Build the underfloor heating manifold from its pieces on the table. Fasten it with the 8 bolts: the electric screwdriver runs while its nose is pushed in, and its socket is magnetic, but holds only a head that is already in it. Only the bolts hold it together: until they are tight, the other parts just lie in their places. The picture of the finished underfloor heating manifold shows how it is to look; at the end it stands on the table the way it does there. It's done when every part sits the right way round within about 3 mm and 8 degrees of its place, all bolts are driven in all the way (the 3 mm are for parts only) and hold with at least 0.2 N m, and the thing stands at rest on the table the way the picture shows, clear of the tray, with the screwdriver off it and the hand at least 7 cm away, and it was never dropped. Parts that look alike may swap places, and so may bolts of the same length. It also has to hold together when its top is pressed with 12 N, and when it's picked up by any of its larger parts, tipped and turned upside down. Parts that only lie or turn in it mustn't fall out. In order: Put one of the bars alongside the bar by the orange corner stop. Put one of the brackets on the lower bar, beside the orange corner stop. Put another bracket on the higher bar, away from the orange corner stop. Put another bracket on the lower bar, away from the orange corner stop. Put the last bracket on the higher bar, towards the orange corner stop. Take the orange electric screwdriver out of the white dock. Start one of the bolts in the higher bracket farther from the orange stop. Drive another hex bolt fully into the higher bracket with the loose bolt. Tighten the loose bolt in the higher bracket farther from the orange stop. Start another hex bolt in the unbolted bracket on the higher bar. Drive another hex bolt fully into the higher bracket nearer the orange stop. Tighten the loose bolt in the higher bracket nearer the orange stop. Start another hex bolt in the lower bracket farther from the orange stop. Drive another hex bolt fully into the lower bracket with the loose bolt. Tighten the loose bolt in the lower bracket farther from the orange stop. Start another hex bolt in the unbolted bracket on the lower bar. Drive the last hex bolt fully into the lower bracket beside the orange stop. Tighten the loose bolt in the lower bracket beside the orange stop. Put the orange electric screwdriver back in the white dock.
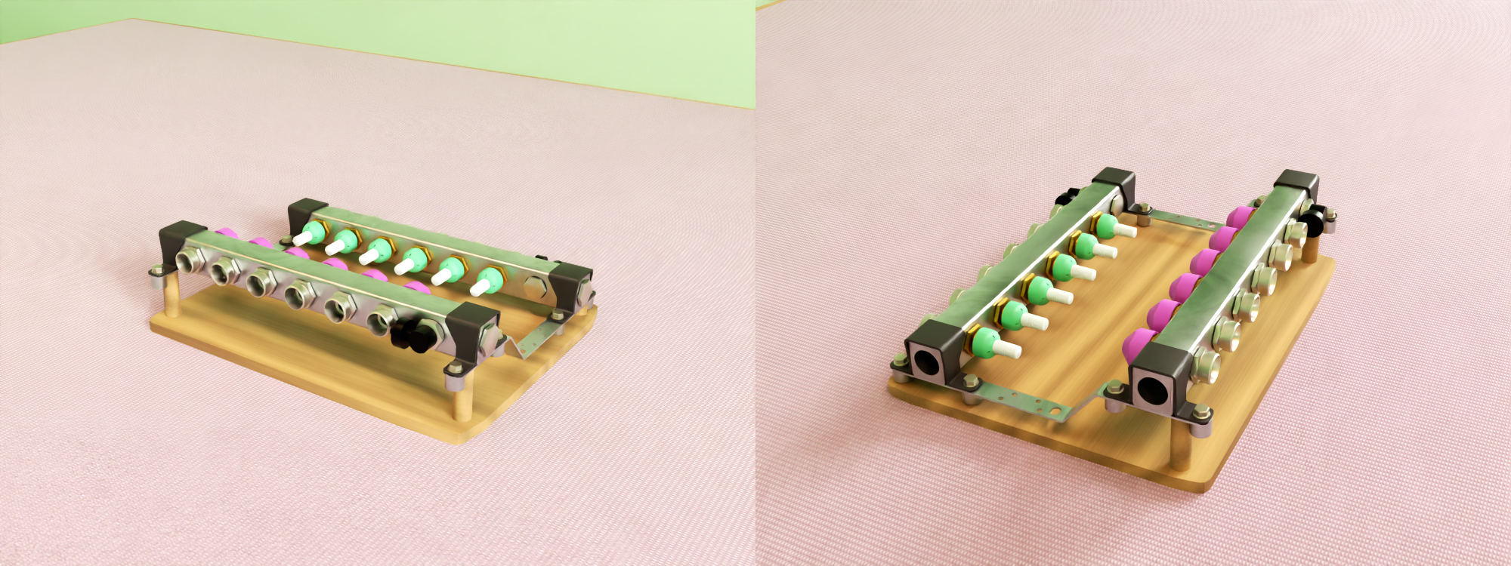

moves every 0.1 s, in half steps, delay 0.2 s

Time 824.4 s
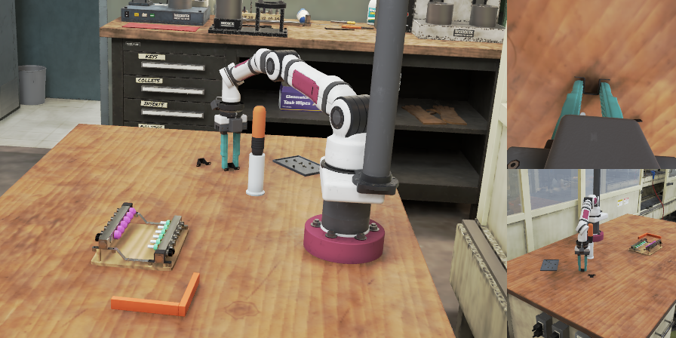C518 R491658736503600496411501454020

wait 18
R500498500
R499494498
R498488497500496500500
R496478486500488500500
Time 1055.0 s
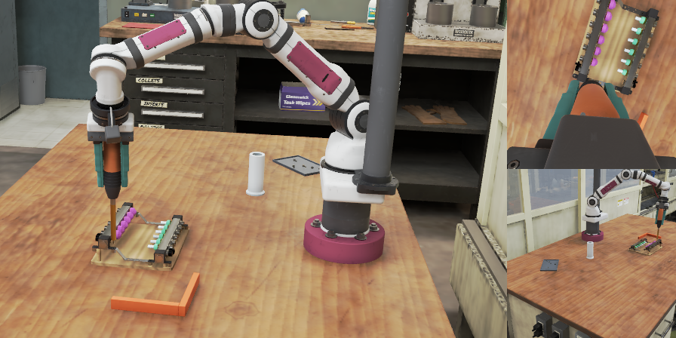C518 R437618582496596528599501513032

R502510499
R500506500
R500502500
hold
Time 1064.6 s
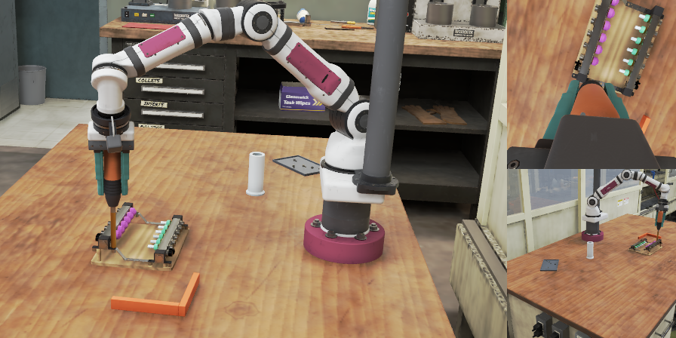C518 R437622582495596528599501516032

R502492499500502500500
R502494499500504500500
R500494500500504500500
hold
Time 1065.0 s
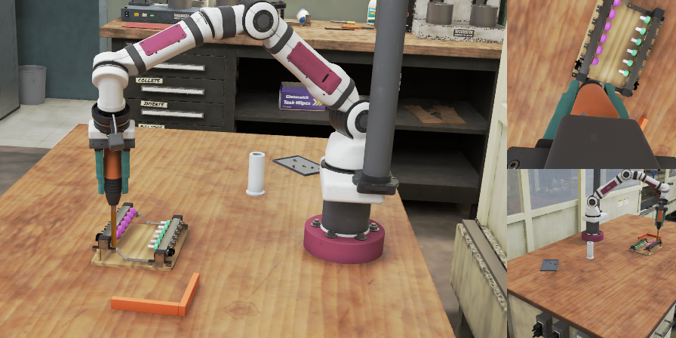C518 R438621582495596527599500516032

R500496500
hold
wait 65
R500494500
R498488501
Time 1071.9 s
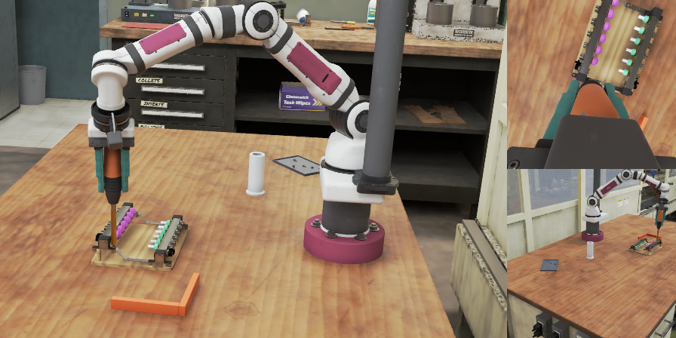C518 R438620582495596527599500516032

R498480504
R498470508
R495466522
R490466541500498500500
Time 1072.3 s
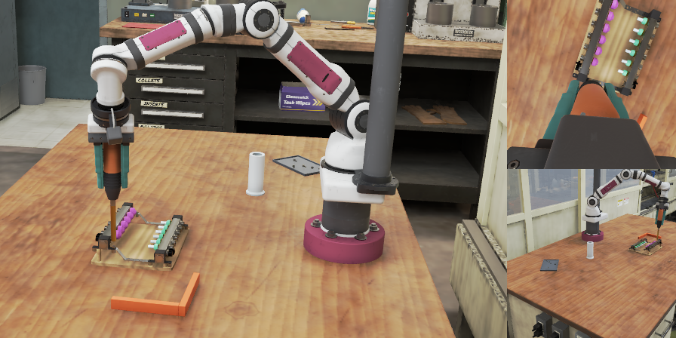C518 R437617582495596527599500516032

R486474565
R482482586502496499500
R482490600502496499500
R483498606501496502500
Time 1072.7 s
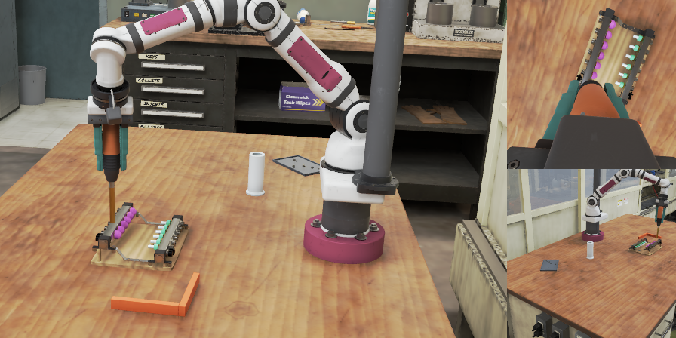C518 R434612595495596527598500517032

R486498612501496502500
R493496615503494501500
R499494613
R505496612503496501500
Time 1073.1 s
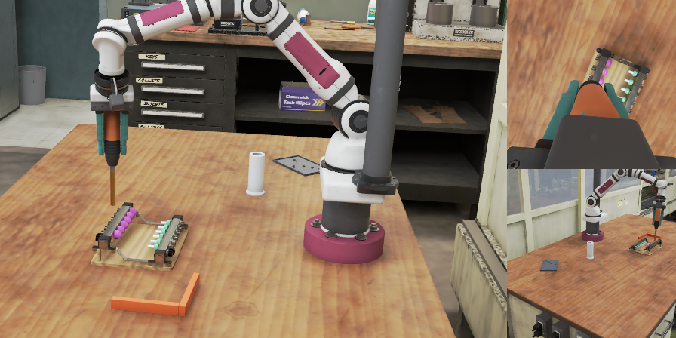C518 R432611617494596526598501521032

R510498611502496499500
R514498611502494499500
R520498610
R525498606501496502500
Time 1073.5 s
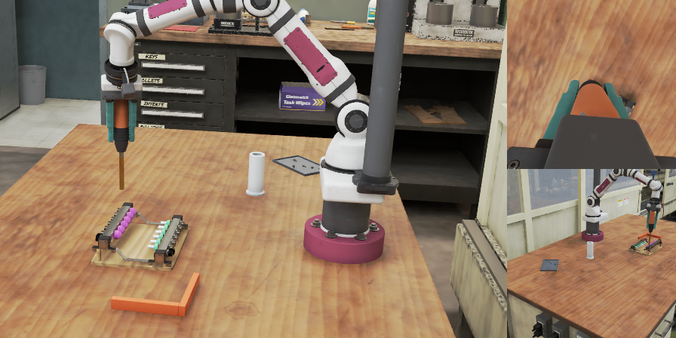C518 R433611640493596526597500524032

R529500604501496502500
R534500601502494499500
R540502600
R544504599502496499500
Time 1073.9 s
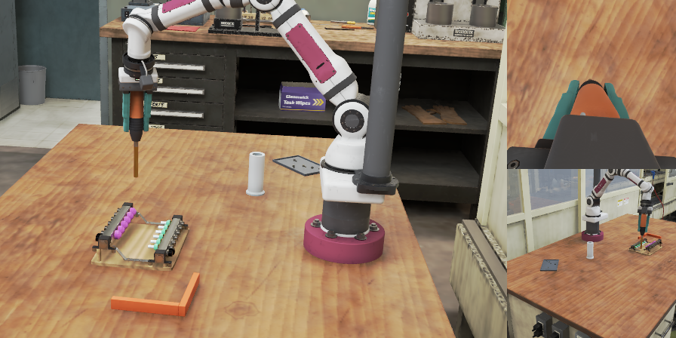C518 R439611661492596526596501527032

R549504599503496501500
R555504598502494499500
R560504594
R564506590502496499500
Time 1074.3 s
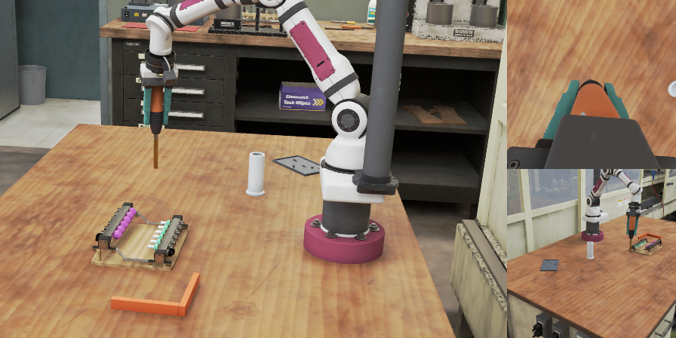C518 R449612682491596526595501530032

R568506588503496501500
R571506585502496499500
R574504583502496499500
R578506581502496499500
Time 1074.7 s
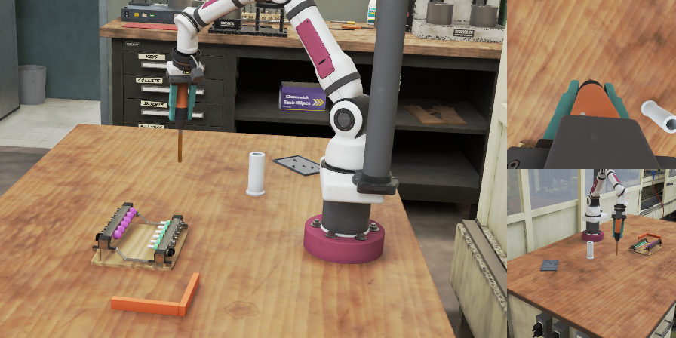C518 R462614700490596526594501533032

R581508575500496500500
R582510569502496499500
R587510566502496499500
R591510564502496499500
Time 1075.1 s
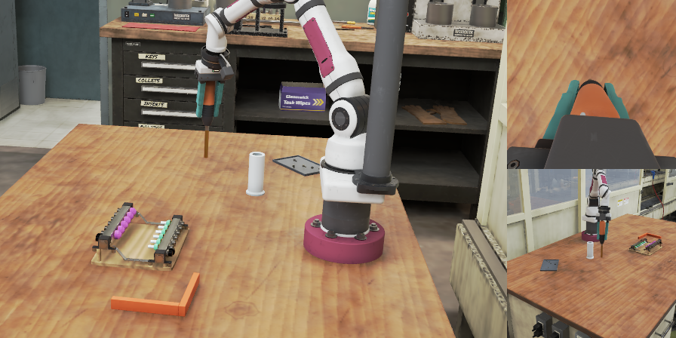C518 R479616715488596525593502536032

R593512560501496497500
R592512559501496497500
R593514553502496499500
R598516548502496499500
